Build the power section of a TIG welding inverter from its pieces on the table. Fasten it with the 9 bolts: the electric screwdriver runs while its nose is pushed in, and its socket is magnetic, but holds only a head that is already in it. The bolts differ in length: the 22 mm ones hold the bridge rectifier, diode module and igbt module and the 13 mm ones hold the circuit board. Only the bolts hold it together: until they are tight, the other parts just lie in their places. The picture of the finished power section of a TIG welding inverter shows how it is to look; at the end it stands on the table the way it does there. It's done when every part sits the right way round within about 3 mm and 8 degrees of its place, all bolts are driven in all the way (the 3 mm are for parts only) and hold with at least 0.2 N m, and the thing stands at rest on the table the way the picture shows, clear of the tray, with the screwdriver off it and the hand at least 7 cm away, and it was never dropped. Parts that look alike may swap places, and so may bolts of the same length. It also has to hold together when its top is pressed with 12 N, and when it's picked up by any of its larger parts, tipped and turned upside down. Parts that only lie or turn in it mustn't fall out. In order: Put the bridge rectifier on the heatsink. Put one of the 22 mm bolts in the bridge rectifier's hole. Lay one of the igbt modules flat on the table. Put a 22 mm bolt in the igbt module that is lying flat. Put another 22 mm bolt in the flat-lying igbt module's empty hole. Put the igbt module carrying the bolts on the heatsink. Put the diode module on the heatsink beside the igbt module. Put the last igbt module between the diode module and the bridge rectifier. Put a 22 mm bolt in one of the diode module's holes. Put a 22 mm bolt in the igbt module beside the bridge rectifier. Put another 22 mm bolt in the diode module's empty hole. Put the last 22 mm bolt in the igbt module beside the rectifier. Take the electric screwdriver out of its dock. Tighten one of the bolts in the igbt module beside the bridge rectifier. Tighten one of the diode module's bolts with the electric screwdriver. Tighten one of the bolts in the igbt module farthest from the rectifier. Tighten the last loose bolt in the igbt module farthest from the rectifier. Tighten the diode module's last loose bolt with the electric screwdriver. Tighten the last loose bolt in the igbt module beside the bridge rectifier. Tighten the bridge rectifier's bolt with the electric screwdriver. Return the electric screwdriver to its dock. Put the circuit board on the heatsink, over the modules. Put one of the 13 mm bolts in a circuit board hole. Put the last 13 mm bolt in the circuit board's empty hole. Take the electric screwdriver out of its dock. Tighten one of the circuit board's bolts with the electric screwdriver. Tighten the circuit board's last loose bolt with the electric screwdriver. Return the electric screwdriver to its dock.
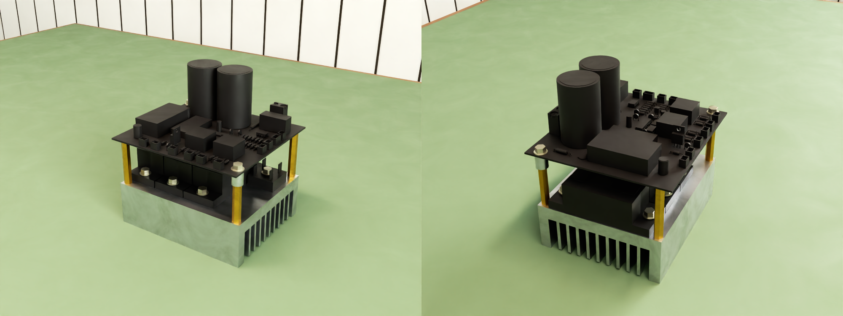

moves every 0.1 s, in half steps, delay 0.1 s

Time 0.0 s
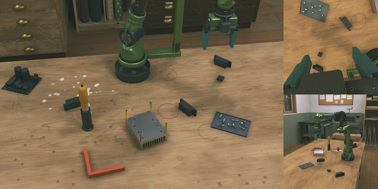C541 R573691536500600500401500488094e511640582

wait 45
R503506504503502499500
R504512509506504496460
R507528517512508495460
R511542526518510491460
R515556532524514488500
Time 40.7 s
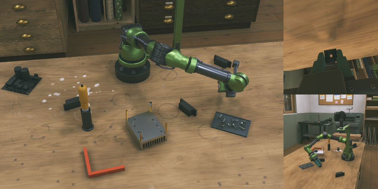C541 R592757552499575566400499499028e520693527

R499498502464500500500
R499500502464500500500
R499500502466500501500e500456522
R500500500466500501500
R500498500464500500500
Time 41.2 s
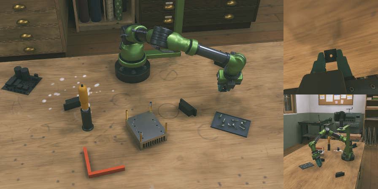C541 R592757552499593538400499499028e519679532

R500498500464500500500
R500500500466500501500
R500500500466500501500
R499500502464500500500e513468536
R499502502464500500500
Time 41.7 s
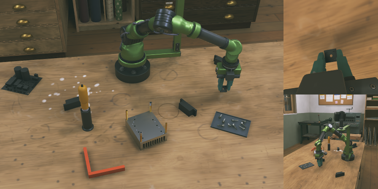C541 R592757552499600505400499500028e522667542

R500502500466500501500
R500502500466500501500
R500502500464500500500
R500502500464500500500
R500502500466500501500
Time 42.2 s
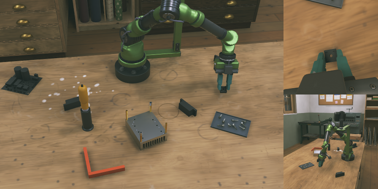C541 R592758552499596472400499500028e528660553

R500506500466500501500
R502508501469500500500
R501512503473500500500
R499518502480500499500
R499524502488498501500
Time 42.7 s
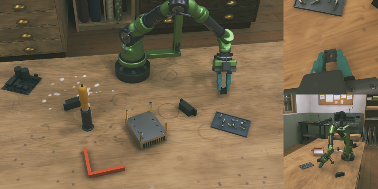C541 R592760552500584446400500500028e536660564

R499524502495498502500
R500520500
R500514500
R500508500
R500504500
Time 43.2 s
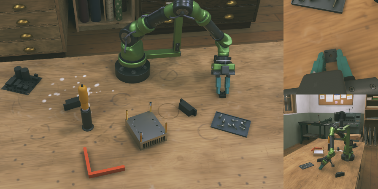C541 R592765552500582443400499499028e541663565

hold
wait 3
R500500500500502500514
R500500500500502500511
hold
hold
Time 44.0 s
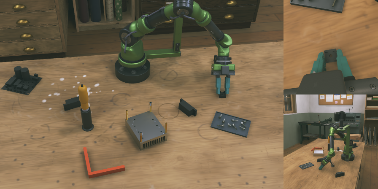C541 R592765552499582443400499500028e541663565

hold
hold
hold
R500498500
R499494502
R499486506
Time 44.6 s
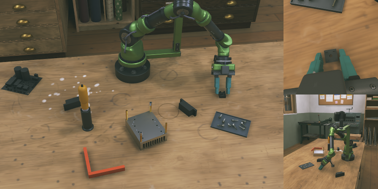C541 R592765552499582443400499500039e541663565

R500480509
R500480509
R501484507
hold
R500498500
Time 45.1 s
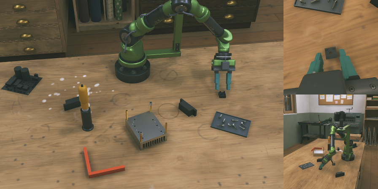C541 R592761554499582443400499500039e539660567

hold
R500500500
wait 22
R500500500500498500500
R500498500502496501500
R500496500503492504504
R501492498504486509500
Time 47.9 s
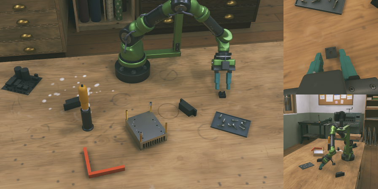C541 R592760554500583444400498498039e539660567

R501488498509480514500
R501488498512476515500e481494481
R499488497514472516500
R499492497514470516500
R501494498512470515500
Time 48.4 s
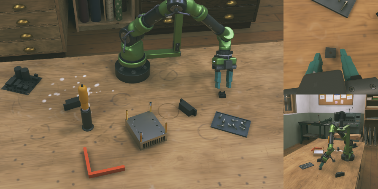C541 R592757554500588452404487475043e535658563

R501494498512470515500
R500494500512470515500
R501496498513468514500
R499500497513468514500
R499500497514468512500
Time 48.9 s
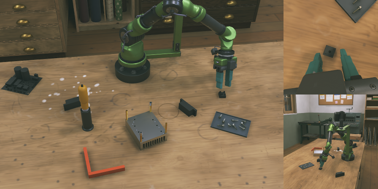C541 R592756553500593463418479447043e531658560

R501498498514468512500
R501498498512468511500
R498500499512468508500
R498502499513468509500e488510476
R501502498513466509500
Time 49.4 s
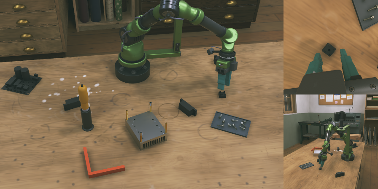C541 R592756553500597475440480422043e527659555

R501502498512466506500
R499502497512466506500
R499502497513466505500
R500506500513466505500
R500510500513466505500
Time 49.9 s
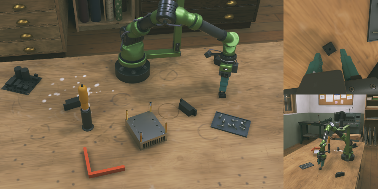C541 R592757553500599488469488406043e525662549

R501510498514466503500
R499510497513470502500e493522474
R498510499511474501500
R500508500506480501500
R500506500504488500500
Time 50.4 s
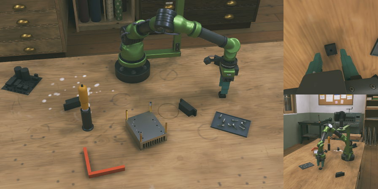C541 R592759552500600499497499400043e523667543

R500502500
hold
hold
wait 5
R500506500
R500514500
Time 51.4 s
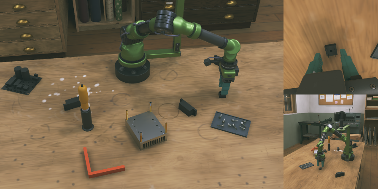C541 R592760552500600500501500400043e523668542

R501526498
R501532498
R501528498
R501520498
R500510500
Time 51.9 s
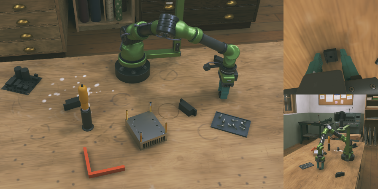C541 R592767552500600500501501400043e525671541

hold
hold
R500500500500500500472
hold
hold
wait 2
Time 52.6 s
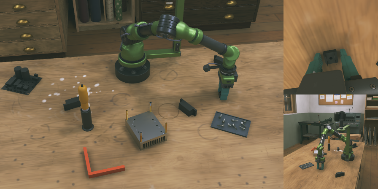C541 R592767552500600500501500400042e525672540

hold
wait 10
R500498500
R500492500
R497484496
R490474488
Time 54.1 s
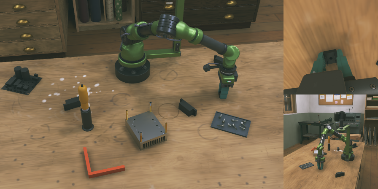C541 R592767552500600500501500400028e525671541

R481466477500498500500
R467462459500494500500e456480493
R454464445499492502500
R441470436499490502500
R436474431500490500500
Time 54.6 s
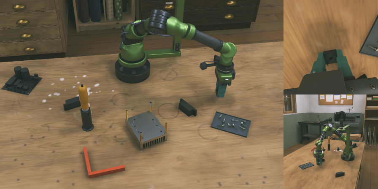C541 R585758544500600500504500400028e515666540

R432476431500490500500e431486494
R428476434499490502500
R423478436499490502500
R417480439500490500500
R413482442500490500500
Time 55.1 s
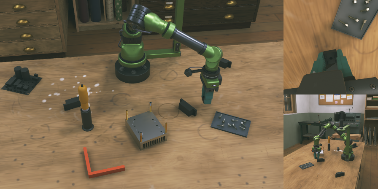C541 R566751525500600500514500401028e497661539

R412482448501488503500e433490513
R411484454501488503500
R409484458500490500500
R406484463500490500500
R405482470499488502500e442490531
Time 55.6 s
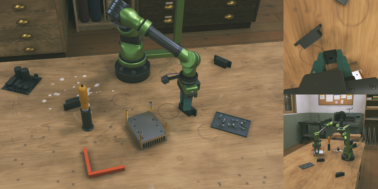C541 R542746511500600500524500403028e479657544

R402484477499488502500
R401486483500488500500
R403488488502488501500
R406494495501488503500
R408500500499488502500
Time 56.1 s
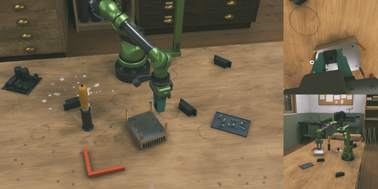C541 R515742505500600500535500406028e463654555

R414508501500490500500e480486544
R431522503502492501500e501482530
R454532501e512488511
R478538500499498502500e513496496
R492538498e513500489
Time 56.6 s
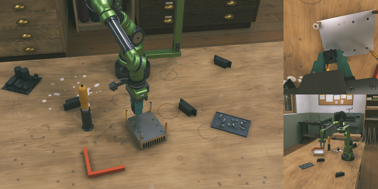C541 R495746505500600501543501410028e459651563

R496528498
R498516499e508500493
hold
hold
hold
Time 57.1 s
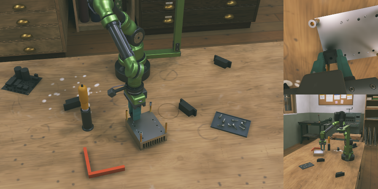C541 R494752505499600500543500410028e462651561

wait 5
R500504500
R501512498
R501516498499500497500
R499514497
R498510499
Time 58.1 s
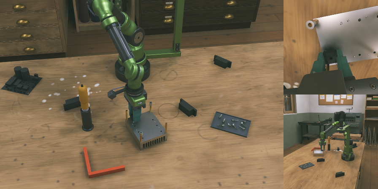C541 R494755505500600500543500410028e461652559

R500508500
R500508500
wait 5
R500504500500500500514
R500504500500500500506
hold
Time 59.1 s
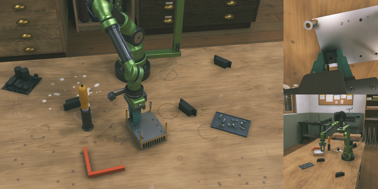C541 R494756505500600500543500410028e461653558

hold
hold
hold
R500496500
R500490500
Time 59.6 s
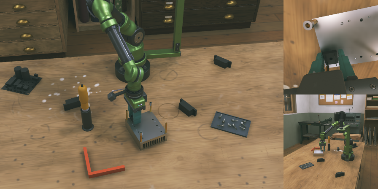C541 R494757505500600500543500410034e461653558

R500480500
R500468500
R500466500e519480521
R500474500
R500484500
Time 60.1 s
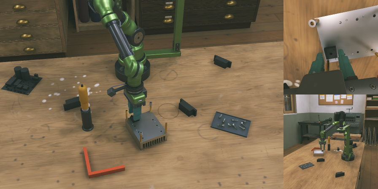C541 R494751505500600500543500410034e463650562

Re509494505
hold
hold
hold
hold
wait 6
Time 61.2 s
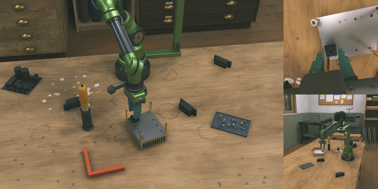C541 R494749505500600500543500410034e465649563

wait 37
R506496496500498500500
R515488492499494502540
R532478485497488501540
R552470477496482500540
R569466475496478500540
R580466476495474502540
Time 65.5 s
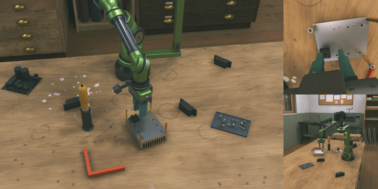C541 R501744502500600498550498414034e467648562

R588472478495472502540
R594476479495472502533
R596482484495474502500
R597486491494474504500
R598490497494472504500e542516466
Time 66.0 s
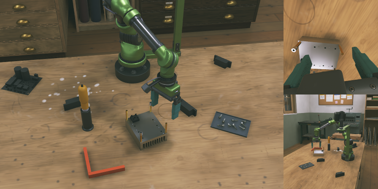C541 R525737496499600493570496429094e477651553

R601490500495472502500
R601494505495474502500
R602498507494474504500
R600500515495474504500
R599502522495474504500
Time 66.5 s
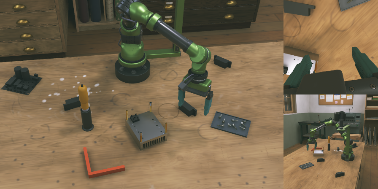C541 R553735497498599488586496450094e492655545

R598504528494476504500e562524485
R596506531494476504500
R594512535496476503500
R590518535496476503500
R579520534495480504500
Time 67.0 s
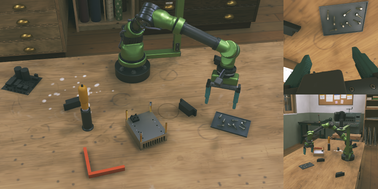C541 R579737505497598483596498471094e510662541

R569520533495482504500
R550516526497486501500
R530510516500492500500
R514506507
hold
